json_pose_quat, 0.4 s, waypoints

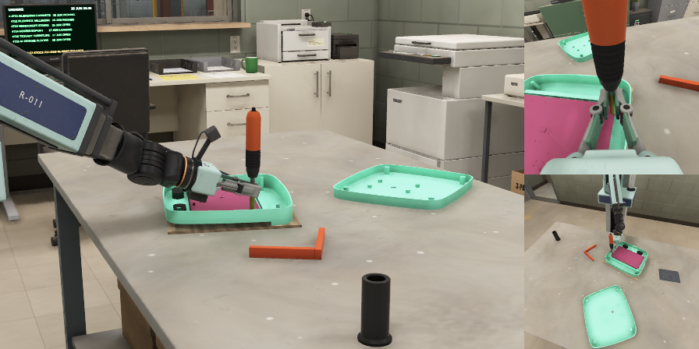R 654 159 77, 94 -5 -33, -8 -99 -8, 9. Base. Camera 56 -1239 473, 40 89 -23, 91 -41 -1
{"arm": {"position": [0.654, 0.159, 0.077], "rotation": [0.008, -0.812, 0.054, -0.581], "gripper": 0.009}, "base": [0.000, 0.000, 0.000]}

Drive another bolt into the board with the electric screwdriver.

{"arm": {"position": [0.653, 0.159, 0.077], "rotation": [0.002, -0.814, 0.054, -0.579], "gripper": 0.000}}
